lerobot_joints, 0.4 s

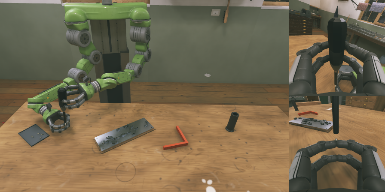R joints 47 -27 72 43 111 -112 33, 503 -301 43, 69 68 -26, 70 -71 0, 0, tips 18 -7 130, 18 6 130, -18 6 130, -18 -6 130. L joints -37 -18 76 51 61 -37 66, 534 -268 236, 48 -87 -5, -84 -48 24, 27, tips 18 21 146, 18 -22 146, -18 -22 146, -18 21 146. Torso joints 579. Base. Camera 1292 -64 717, -81 20 -55, 23 97 1
{"right_j1.pos": 47.5, "right_j2.pos": -27.3, "right_j3.pos": 71.6, "right_j4.pos": 43.1, "right_j5.pos": 111.0, "right_j6.pos": -111.6, "right_j7.pos": 33.2, "right_grip.pos": 0, "right_thumb_x.pos": 18.1, "right_thumb_y.pos": -6.8, "right_thumb_z.pos": 130.2, "right_index_x.pos": 18.4, "right_index_y.pos": 5.8, "right_index_z.pos": 130.4, "right_middle_x.pos": -18.4, "right_middle_y.pos": 5.8, "right_middle_z.pos": 130.1, "right_ring_x.pos": -18.4, "right_ring_y.pos": -5.7, "right_ring_z.pos": 130.1, "left_j1.pos": -36.6, "left_j2.pos": -18.0, "left_j3.pos": 75.6, "left_j4.pos": 51.2, "left_j5.pos": 60.6, "left_j6.pos": -37.3, "left_j7.pos": 66.2, "left_grip.pos": 21, "left_thumb_x.pos": 18.2, "left_thumb_y.pos": 20.7, "left_thumb_z.pos": 145.7, "left_index_x.pos": 18.4, "left_index_y.pos": -22.1, "left_index_z.pos": 145.9, "left_middle_x.pos": -18.4, "left_middle_y.pos": -22.0, "left_middle_z.pos": 145.5, "left_ring_x.pos": -18.4, "left_ring_y.pos": 20.8, "left_ring_z.pos": 145.5, "t1.pos": 578.9, "forward.pos": 0.0, "left.pos": 0.0, "turn_left.pos": 0.0}

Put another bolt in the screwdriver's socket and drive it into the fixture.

{"right_j1.pos": 47.5, "right_j2.pos": -27.4, "right_j3.pos": 71.6, "right_j4.pos": 43.1, "right_j5.pos": 111.0, "right_j6.pos": -111.6, "right_j7.pos": 33.2, "right_grip.pos": 0, "right_thumb_x.pos": 18.9, "right_thumb_y.pos": -1.6, "right_thumb_z.pos": 126.5, "right_index_x.pos": 17.4, "right_index_y.pos": -3.2, "right_index_z.pos": 124.4, "right_middle_x.pos": -18.4, "right_middle_y.pos": -3.1, "right_middle_z.pos": 124.8, "right_ring_x.pos": -18.4, "right_ring_y.pos": 3.2, "right_ring_z.pos": 124.9, "left_j1.pos": -36.6, "left_j2.pos": -18.0, "left_j3.pos": 75.7, "left_j4.pos": 51.2, "left_j5.pos": 60.5, "left_j6.pos": -37.3, "left_j7.pos": 66.3, "left_grip.pos": 9, "left_thumb_x.pos": 18.4, "left_thumb_y.pos": -9.3, "left_thumb_z.pos": 130.8, "left_index_x.pos": 18.4, "left_index_y.pos": 20.6, "left_index_z.pos": 122.2, "left_middle_x.pos": -18.4, "left_middle_y.pos": 20.0, "left_middle_z.pos": 121.6, "left_ring_x.pos": -18.4, "left_ring_y.pos": -21.7, "left_ring_z.pos": 119.5, "t1.pos": 579.0, "forward.pos": 0.0, "left.pos": 0.0, "turn_left.pos": 0.0}
